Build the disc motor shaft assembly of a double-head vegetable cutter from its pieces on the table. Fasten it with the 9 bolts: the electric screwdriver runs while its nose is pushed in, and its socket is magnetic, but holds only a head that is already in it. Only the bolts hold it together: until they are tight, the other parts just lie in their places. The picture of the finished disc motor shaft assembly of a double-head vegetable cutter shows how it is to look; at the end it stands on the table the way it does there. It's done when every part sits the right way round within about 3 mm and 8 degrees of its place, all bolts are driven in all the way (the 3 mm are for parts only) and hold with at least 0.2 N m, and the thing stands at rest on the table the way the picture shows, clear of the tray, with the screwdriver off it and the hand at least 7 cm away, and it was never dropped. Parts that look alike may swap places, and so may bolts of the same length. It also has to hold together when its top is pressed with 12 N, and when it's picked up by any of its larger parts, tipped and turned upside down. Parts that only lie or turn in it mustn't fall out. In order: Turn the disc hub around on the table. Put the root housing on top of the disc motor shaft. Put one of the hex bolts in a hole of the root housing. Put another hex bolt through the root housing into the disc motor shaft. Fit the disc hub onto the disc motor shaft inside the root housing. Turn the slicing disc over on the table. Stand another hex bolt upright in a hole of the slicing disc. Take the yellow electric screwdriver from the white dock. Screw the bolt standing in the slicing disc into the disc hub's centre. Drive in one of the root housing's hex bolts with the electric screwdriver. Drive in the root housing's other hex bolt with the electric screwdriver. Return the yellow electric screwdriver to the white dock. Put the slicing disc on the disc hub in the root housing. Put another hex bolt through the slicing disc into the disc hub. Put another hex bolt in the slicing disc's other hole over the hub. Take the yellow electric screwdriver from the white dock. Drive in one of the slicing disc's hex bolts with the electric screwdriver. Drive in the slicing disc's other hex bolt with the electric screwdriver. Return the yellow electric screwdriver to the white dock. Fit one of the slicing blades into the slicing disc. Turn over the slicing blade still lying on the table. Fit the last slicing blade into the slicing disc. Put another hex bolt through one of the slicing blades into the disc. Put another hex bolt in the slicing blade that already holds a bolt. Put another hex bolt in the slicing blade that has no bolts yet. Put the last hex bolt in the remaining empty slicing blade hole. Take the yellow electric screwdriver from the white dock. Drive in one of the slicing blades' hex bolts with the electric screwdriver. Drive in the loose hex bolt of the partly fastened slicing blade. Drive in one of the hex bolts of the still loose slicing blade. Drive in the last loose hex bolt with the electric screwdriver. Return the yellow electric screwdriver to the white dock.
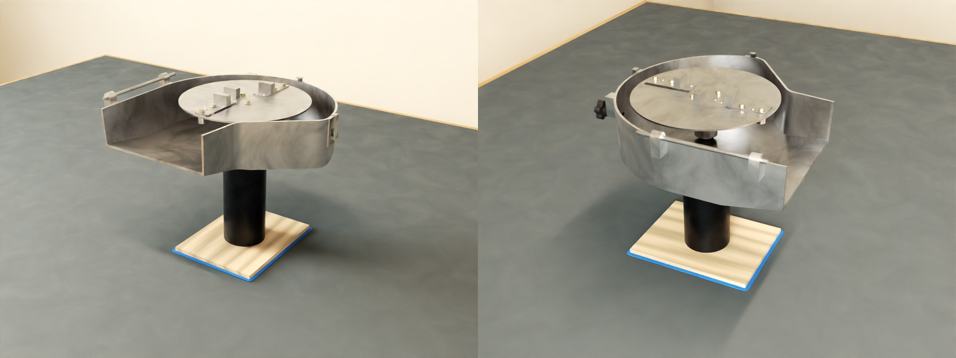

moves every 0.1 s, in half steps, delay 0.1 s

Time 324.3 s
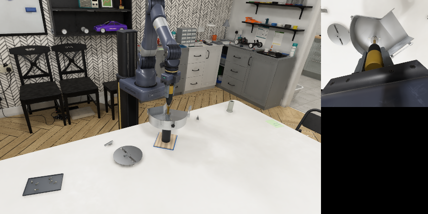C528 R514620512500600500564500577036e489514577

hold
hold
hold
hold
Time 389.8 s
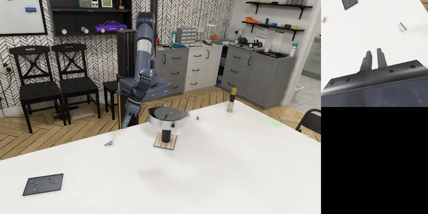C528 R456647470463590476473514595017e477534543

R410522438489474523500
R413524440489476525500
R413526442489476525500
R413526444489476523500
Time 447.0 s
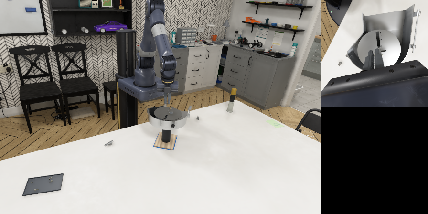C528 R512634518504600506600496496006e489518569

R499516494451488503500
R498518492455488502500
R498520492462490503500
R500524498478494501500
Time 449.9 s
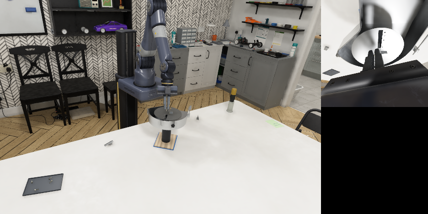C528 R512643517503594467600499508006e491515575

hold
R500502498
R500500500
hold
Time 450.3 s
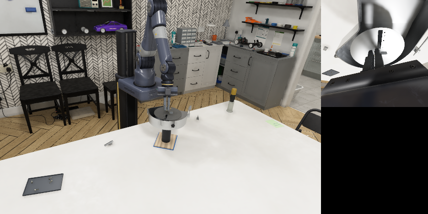C528 R512644516503594467600499508006e492516574

R498500502
hold
R498502498
hold
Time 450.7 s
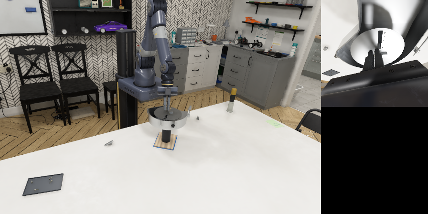C528 R512644516503594467600499508006e492516574

R500500500
hold
hold
hold
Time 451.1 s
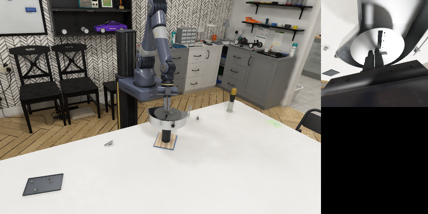C528 R512644516503594467600499508006e492516574

hold
hold
hold
hold
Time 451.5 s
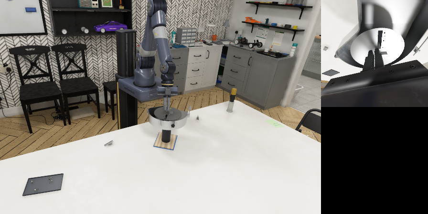C528 R512644516503594467600499508006e492516574

hold
hold
hold
hold
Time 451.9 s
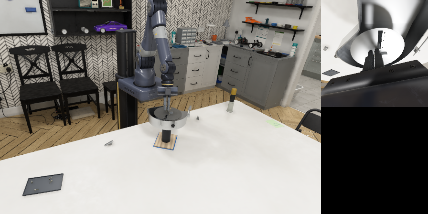C528 R512644516503594467600499508006e492516574

hold
hold
hold
hold
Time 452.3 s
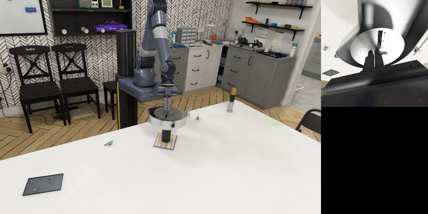C528 R512644516503594467600499508006e492516574

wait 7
R498500500
hold
hold
R497500503
hold
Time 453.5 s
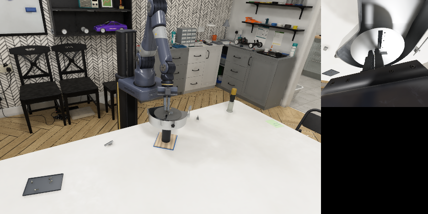C528 R512644516503594467600499508006e491516574

R498500500
hold
R500502498
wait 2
R500500500
hold
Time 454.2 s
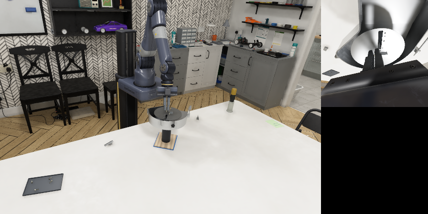C528 R512644517503594467600499508006e491516574

R500502500
hold
R498500502
hold
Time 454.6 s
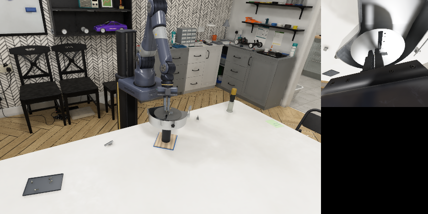C528 R512644517503594467600499508006e492516574

R498500500
R500502498
R500504500
R498504500
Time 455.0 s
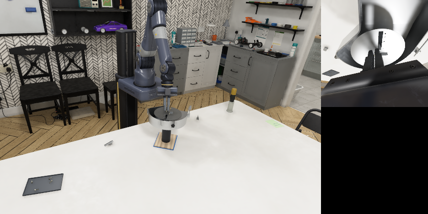C528 R512645517503594467600499508006e492516573

hold
R498502500
hold
hold
hold
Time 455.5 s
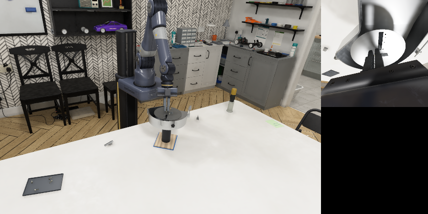C528 R512645517503594467600499508006e492516573

hold
hold
hold
hold
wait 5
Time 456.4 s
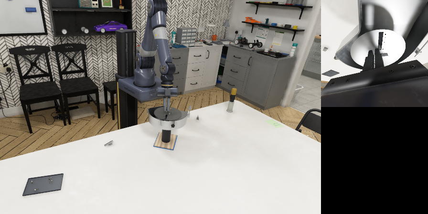C528 R512645517503594467600499508006e492516573

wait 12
R500500500500500500514
hold
hold
R498500500500500500493
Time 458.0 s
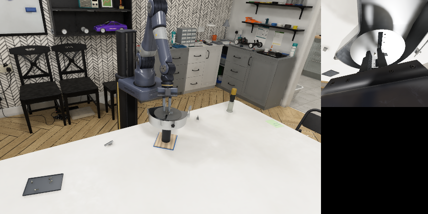C528 R512645517503594467600499508020e492516573

hold
hold
hold
hold
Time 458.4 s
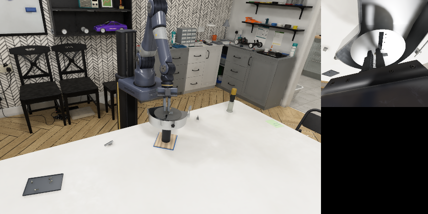C528 R512645517503594467600499508010e492516573

hold
hold
hold
hold
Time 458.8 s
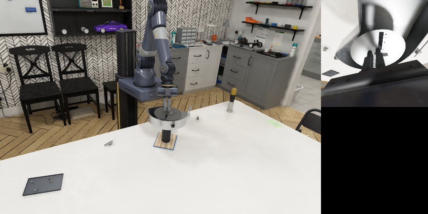C528 R512645517503594467600499508010e492516573

hold
hold
hold
hold
hold
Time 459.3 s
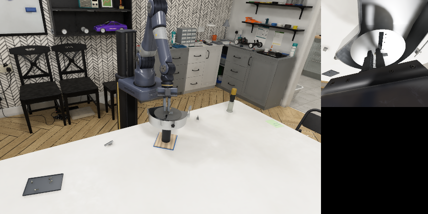C528 R512645517503594467600499508010e492516573

hold
hold
hold
hold
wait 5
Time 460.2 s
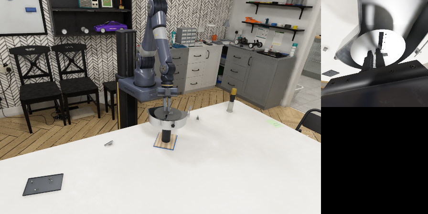C528 R512645517503594467600499508010e492516573

hold
hold
hold
hold
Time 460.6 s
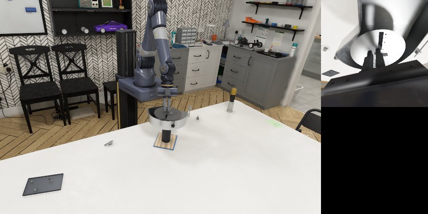C528 R512645517503594467600499508010e492516573

hold
hold
hold
hold
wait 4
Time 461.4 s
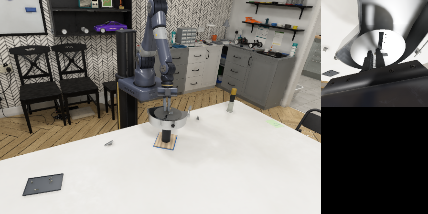C528 R512645517503594467600499508010e492516573

hold
hold
hold
hold
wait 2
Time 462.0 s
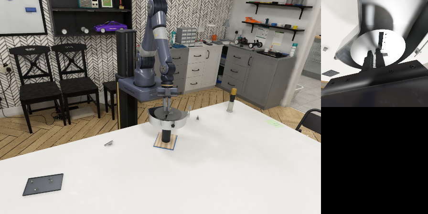C528 R512645517503594467600499508010e492516573

hold
hold
R498498500
R498482500
R500464502500500500540
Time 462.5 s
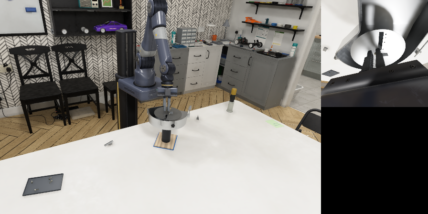C528 R512645517503594467600499508010e492516573

R510458510500498500540
R525460519500494502540
R547468535502490502500
R568474548502486502500
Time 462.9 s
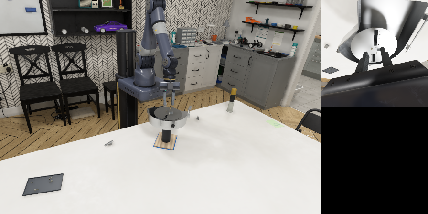C528 R516636520503594467599500511038e490513581

R580482562503480503500
R583488567505478503500
R582492565505476503500
R582492565505474505500
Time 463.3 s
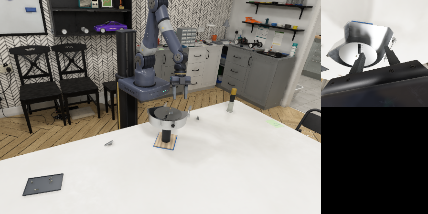C528 R533633533506595470597502525056e492512588

R582496565507472505500
R582498565507470505500
R583500567507470505500
R583500567507468505500
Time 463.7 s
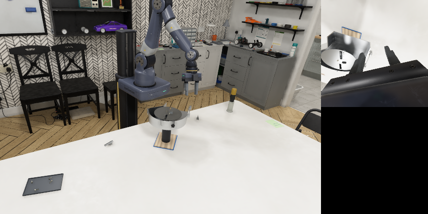C528 R551632547507597475589505545056e499512592

R583500567507466505500
R580500566507466505500
R583502567507466505500
R583504567507466505500
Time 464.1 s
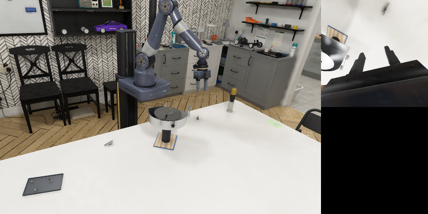C528 R570631562508598481575506566056e507515595

R583504567506466507500
R579504566506466507500
R578504564507466505500
R580504562507468505500
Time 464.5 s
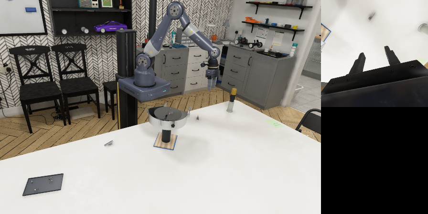C528 R588633577507599487555507583056e519520598

R580506562507468505500
R578508564507468505500
R578508564505470505500
R578508562505472503500
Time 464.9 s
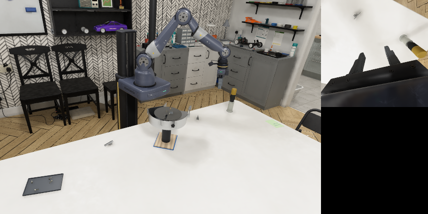C528 R606634591505600494533504594056e531528601

R577510561507474503500
R580510562505474503500
R580514562505476503500
R578520562505480503500
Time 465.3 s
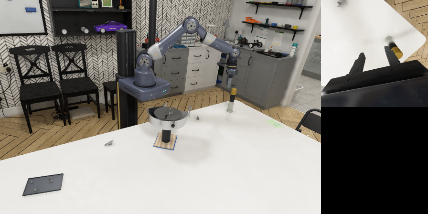C528 R624637605502600498514502599056e544540606

R572528556502484502500
R564532547502486502500
R540534530502490502500
R518532516502494500500
